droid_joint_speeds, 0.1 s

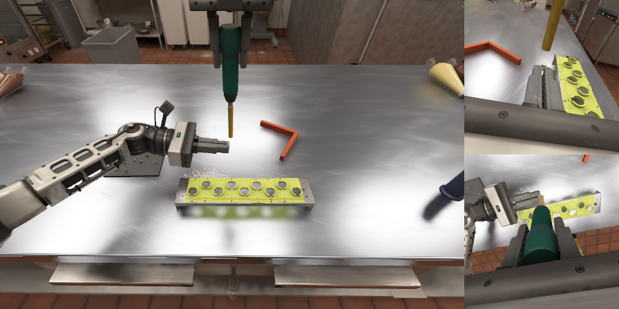R joints 116 4 -92 60 -67 102 -122, 486 4 301, 1 0 -100, 0 -100 0, 34. L joints 48 36 -60 80 -39 54 -89, 484 20 98, 0 -99 -12, -100 0 0, 2. Torso joints 319. Base. Head 0 45. Camera 122 0 434, 71 0 -71, 0 -100 0

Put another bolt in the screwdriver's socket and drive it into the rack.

[-0.02, -0.03, 0.00, 0.00, -0.01, -0.03, 0.03, 0.78, 0.00, 0.00, 0.00, 0.00, 0.00, 0.00, 0.00, 0.96, 0.000, 0.000, 0.000, 0.00, 0.00, 0.00]
